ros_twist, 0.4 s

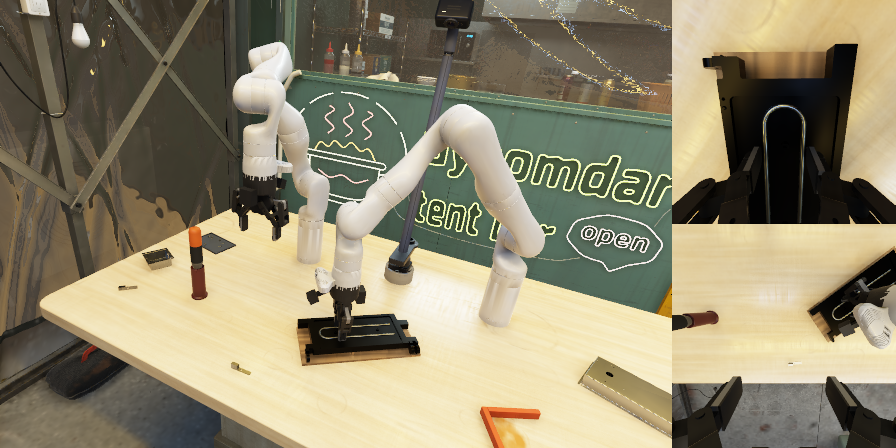R 485 -245 1070, 0 0 -100, 0 100 0, 85. L 407 -42 813, 0 0 -100, -80 -59 0, 49. Camera 1173 251 1484, -83 -36 -42, -43 90 8

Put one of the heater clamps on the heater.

right_twist: {linear: {x: 0.000, y: 0.000, z: 0.000}, angular: {x: 0.00, y: 0.00, z: 0.00}}
right_gripper: {position: 0.085}
left_twist: {linear: {x: 0.000, y: 0.000, z: 0.000}, angular: {x: 0.00, y: 0.00, z: 0.00}}
left_gripper: {position: 0.054}
